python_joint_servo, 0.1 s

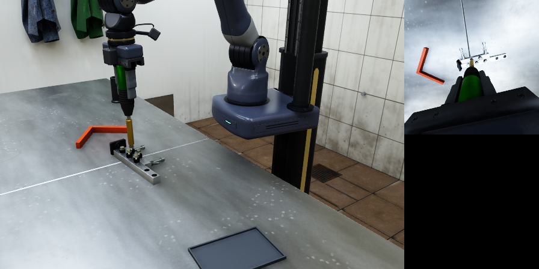R joints -25 38 66 0 77 4, 531 216 954, -2 -1 -100, -35 94 0, 36. Torso joints 430. Base. Camera 699 1122 1218, -35 -85 -39, -92 38 0
arm.servo_j([-0.430, 0.668, 1.151, 0.000, 1.338, 0.075])
arm.gripper.move(0.036)
torso.move(0.430)
base.move(0.000, 0.000, 0.000)

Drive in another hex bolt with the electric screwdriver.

arm.servo_j([-0.428, 0.666, 1.154, -0.001, 1.337, 0.072])
arm.gripper.move(0.000)
